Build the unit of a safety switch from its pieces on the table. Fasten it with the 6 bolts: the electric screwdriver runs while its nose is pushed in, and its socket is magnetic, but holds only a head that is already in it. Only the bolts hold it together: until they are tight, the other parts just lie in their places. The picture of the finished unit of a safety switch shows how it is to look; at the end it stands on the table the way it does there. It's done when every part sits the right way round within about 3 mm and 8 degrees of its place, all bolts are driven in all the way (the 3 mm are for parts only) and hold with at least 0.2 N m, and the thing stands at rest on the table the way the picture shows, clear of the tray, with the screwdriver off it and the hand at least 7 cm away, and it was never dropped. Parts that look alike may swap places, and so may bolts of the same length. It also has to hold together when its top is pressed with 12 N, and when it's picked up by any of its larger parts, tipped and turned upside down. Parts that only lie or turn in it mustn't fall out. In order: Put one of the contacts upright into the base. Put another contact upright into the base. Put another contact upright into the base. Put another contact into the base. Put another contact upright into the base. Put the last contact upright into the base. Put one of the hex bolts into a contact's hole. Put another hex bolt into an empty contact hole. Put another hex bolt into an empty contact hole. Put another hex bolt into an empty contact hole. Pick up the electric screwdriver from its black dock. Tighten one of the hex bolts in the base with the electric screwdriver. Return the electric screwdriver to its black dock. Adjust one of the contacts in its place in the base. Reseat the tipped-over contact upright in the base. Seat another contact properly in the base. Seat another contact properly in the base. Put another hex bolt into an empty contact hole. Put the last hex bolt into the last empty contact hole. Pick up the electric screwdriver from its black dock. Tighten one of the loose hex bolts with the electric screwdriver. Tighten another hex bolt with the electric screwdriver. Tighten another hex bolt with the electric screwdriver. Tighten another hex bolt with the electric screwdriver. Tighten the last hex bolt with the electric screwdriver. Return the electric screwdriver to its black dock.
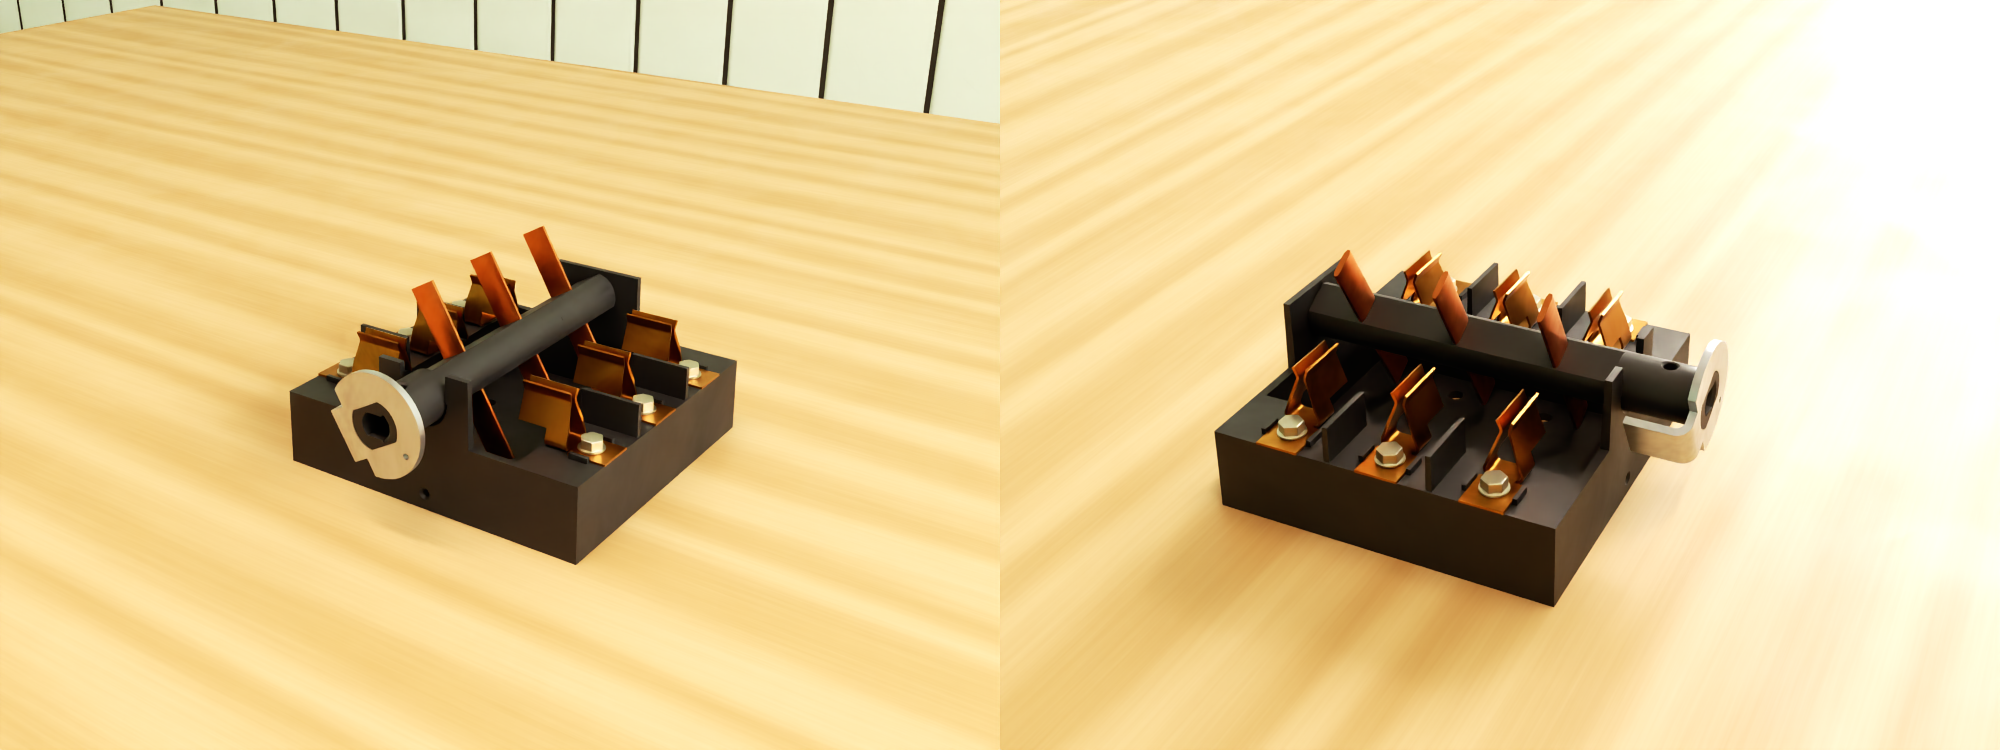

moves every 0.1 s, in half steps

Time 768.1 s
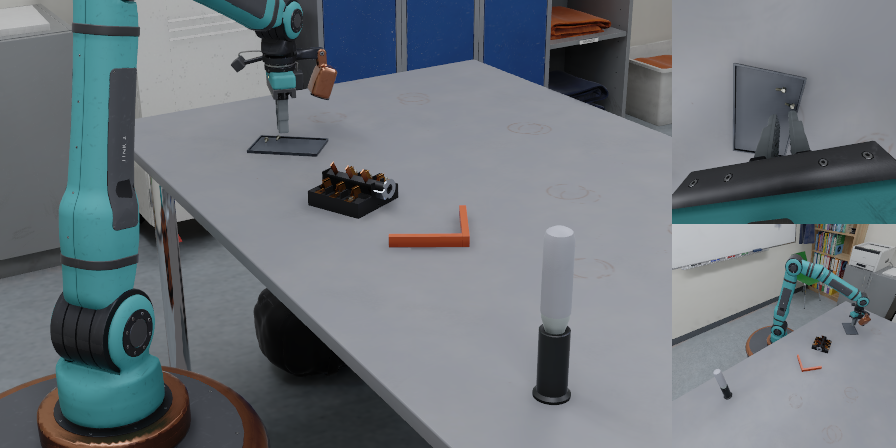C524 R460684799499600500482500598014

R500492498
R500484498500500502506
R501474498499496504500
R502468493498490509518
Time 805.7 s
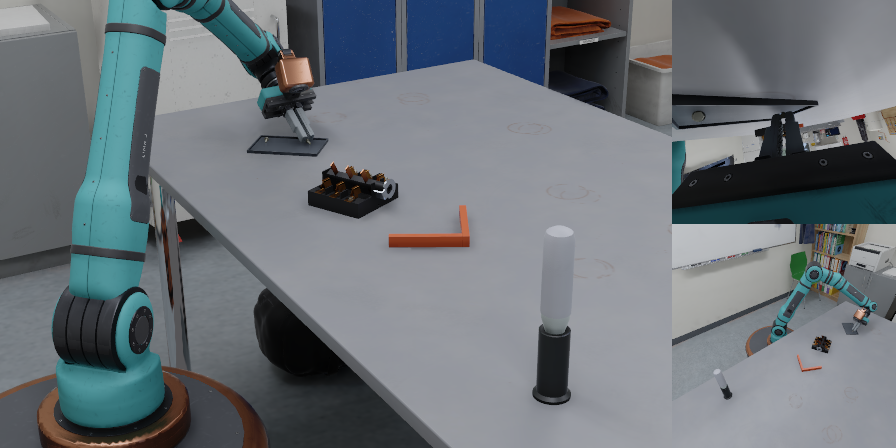C524 R473686792540558430587500550006

R497458462514516507500
R495454437525524510500
R496452417532532513500
R496456400539538515500
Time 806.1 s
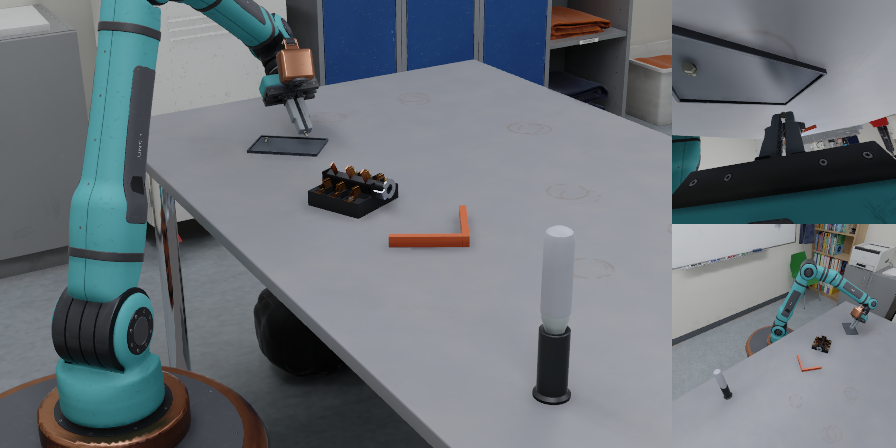C524 R473679784529568433592499539006

R496462390543540514500
R495468386546544511500
R494474384547544509500
R494482382549546507500
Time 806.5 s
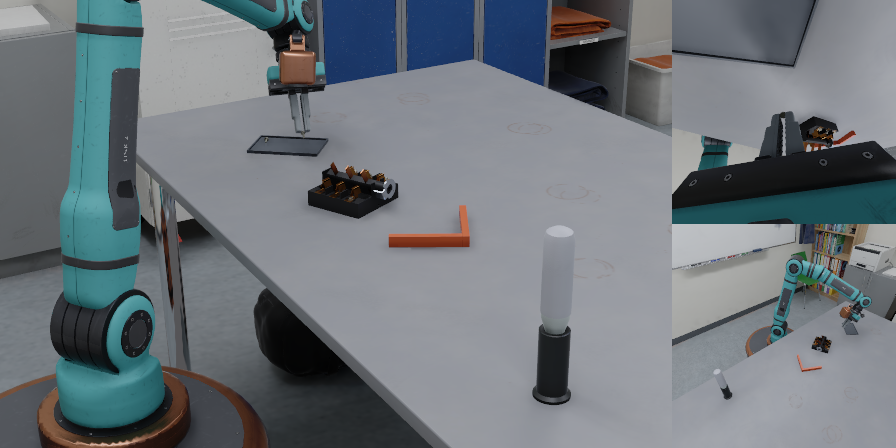C524 R472673765508586449599499515006

R492486383550544502500
R492488383549544498500
R492486385550544496500
R494484382550546492500
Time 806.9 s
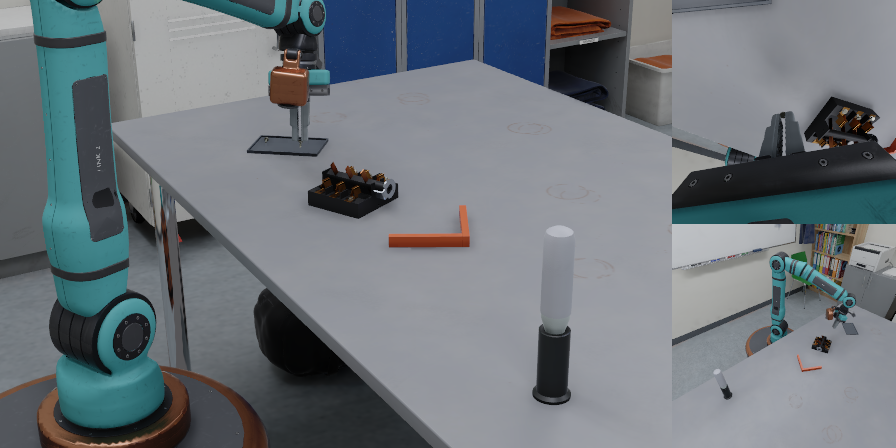C524 R471671745497597476599500487006

R494484382549546490500
R496486384546544487500
R502494388543542483500
R513502394540542480500
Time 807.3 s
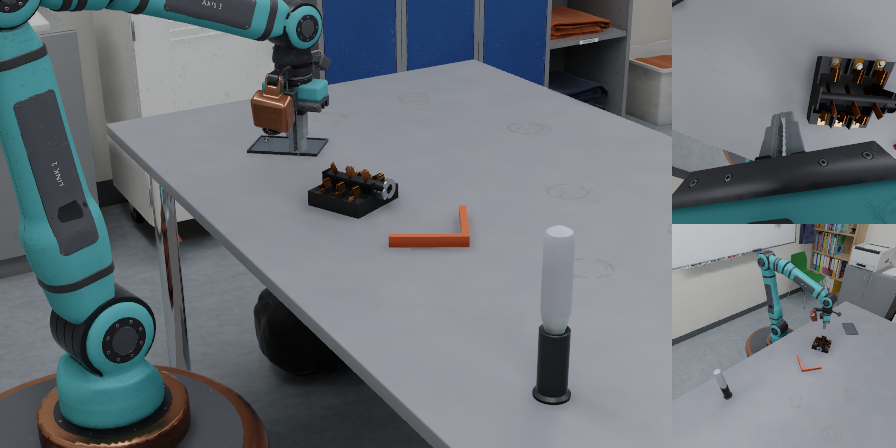C524 R471669725501600505592501461006

R525510401538540478500
R535518417532536480500
R538524437526530481500
R534530461517520486500
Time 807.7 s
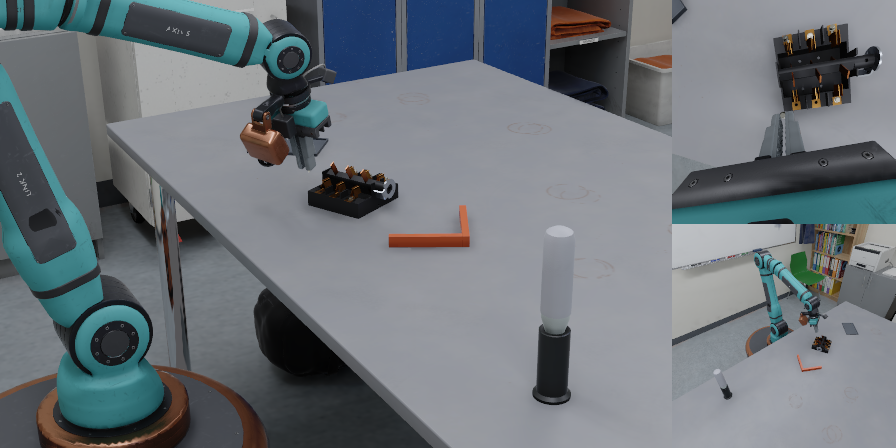C524 R476672710515596524582502442006

R526530479510512491500
R515528492
R508520498500502498500
hold
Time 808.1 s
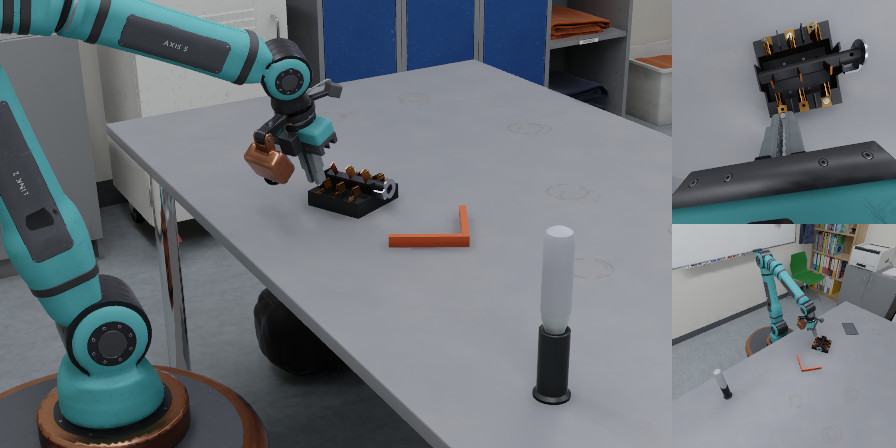C524 R480677708520594528578501438006

hold
hold
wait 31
R499502502
R499506506
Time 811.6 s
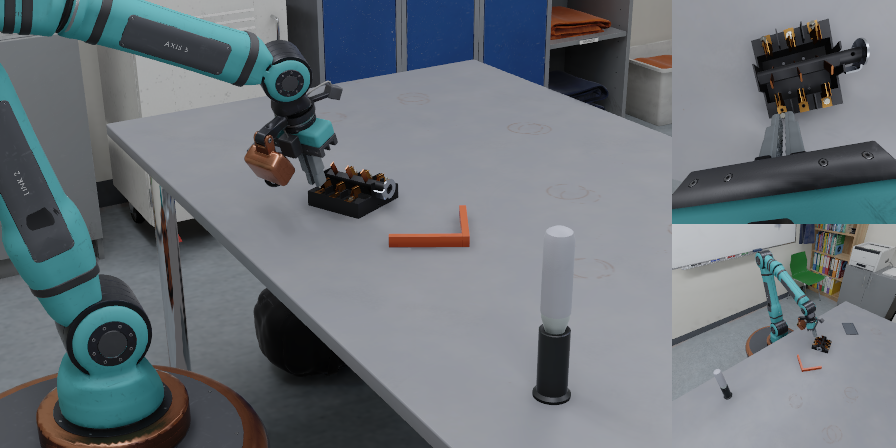C524 R480678708521594527578501438006

R499510506
R501510504502498500500
R500508502
R500506500
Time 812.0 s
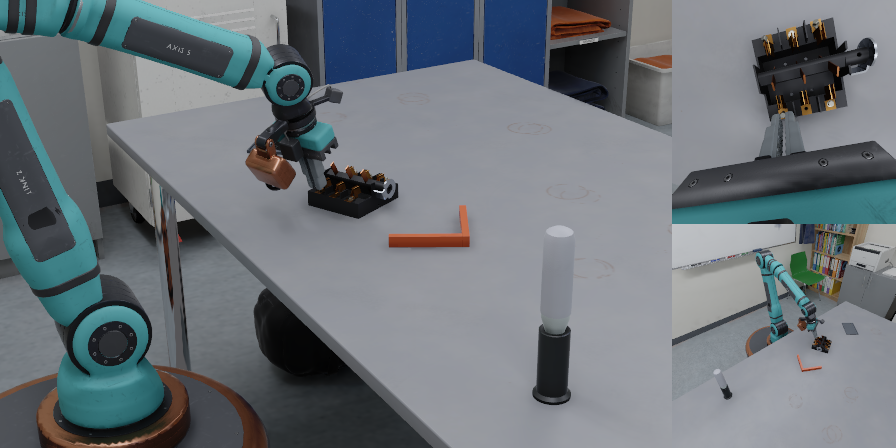C524 R480680709520594527579501438006

R498504500500500500500
R498502499
R500498498
hold
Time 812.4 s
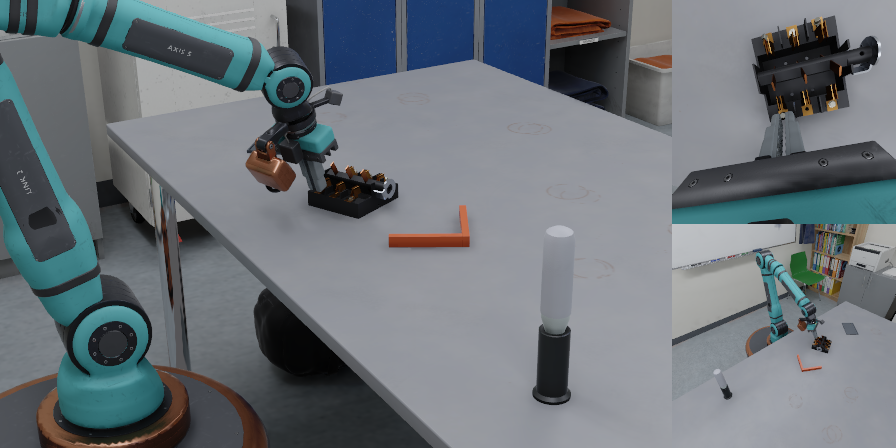C524 R480681709520594527579501438006

hold
hold
R498498499
hold
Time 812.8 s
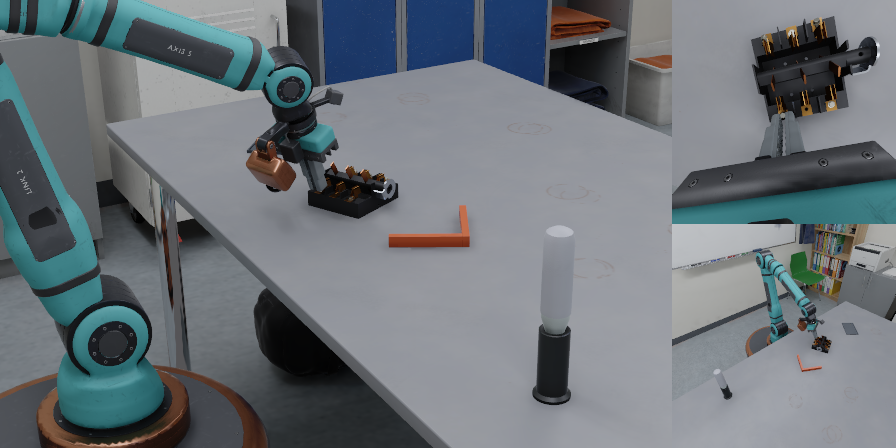C524 R480680709520594527579501438006

hold
hold
R498496500
hold
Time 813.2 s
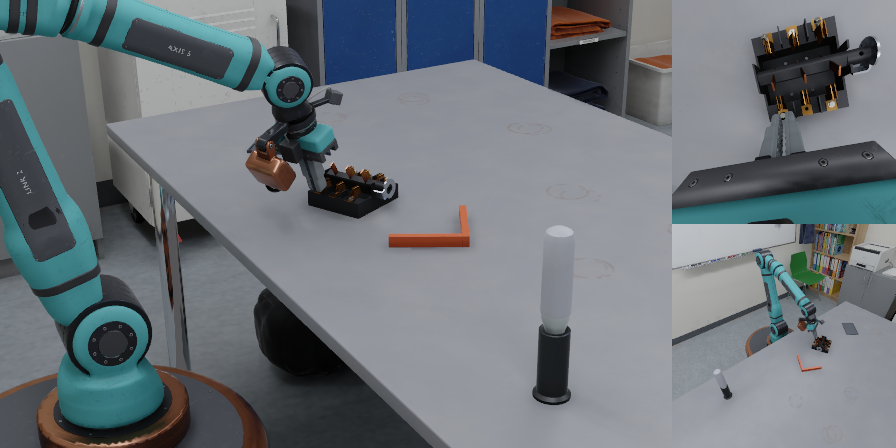C524 R480680709520594527579501438006

hold
hold
hold
R500500498
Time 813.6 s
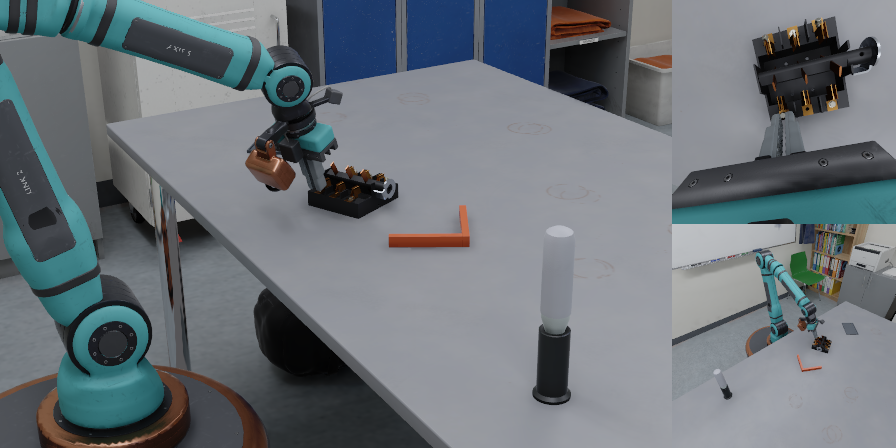C524 R480680709520594527579501438006

R500502498
R500504498
hold
R500502500
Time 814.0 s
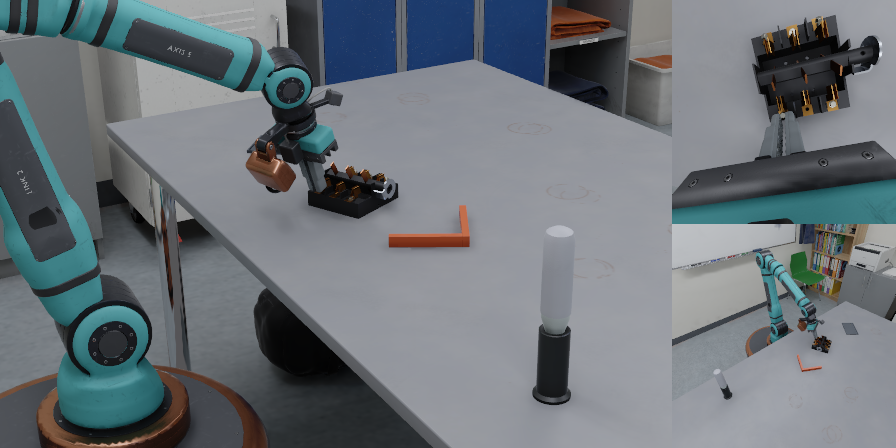C524 R480681709520594527579501438006

R500502498
R498502499
R498502499
R498502499
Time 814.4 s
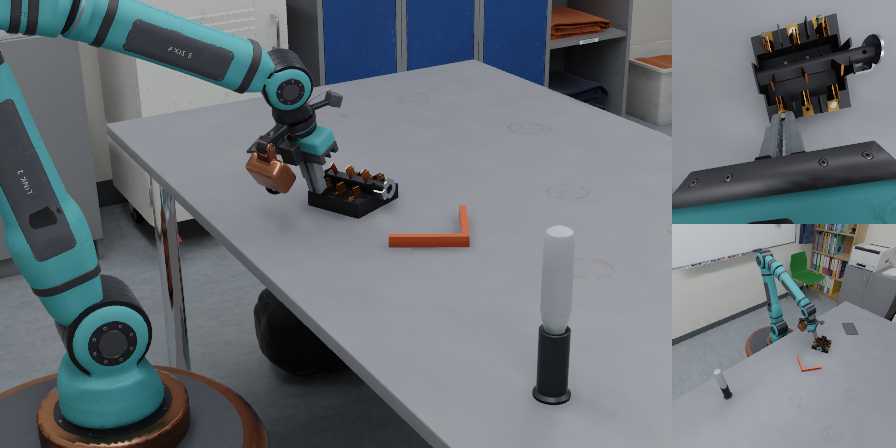C524 R480681709520594527579501438006

R500502498
R500498498
hold
hold
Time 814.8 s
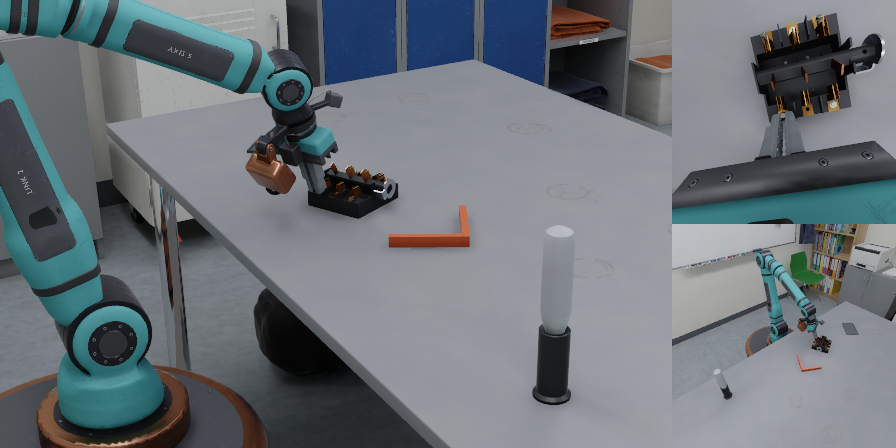C524 R480682709520594527579501438006

hold
hold
hold
hold
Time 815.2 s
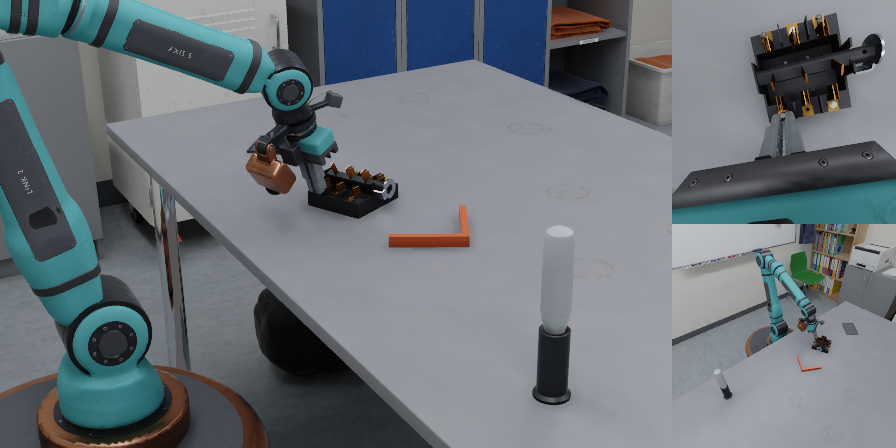C524 R480682709520594527579501438006

hold
R498500500
R498502500
hold
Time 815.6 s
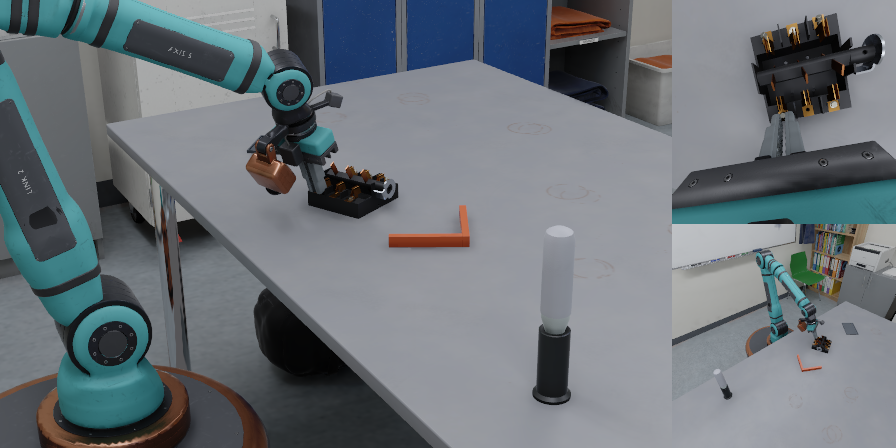C524 R480682709521594527579501438006

R496500501
R496500499
R495500497
R497502497
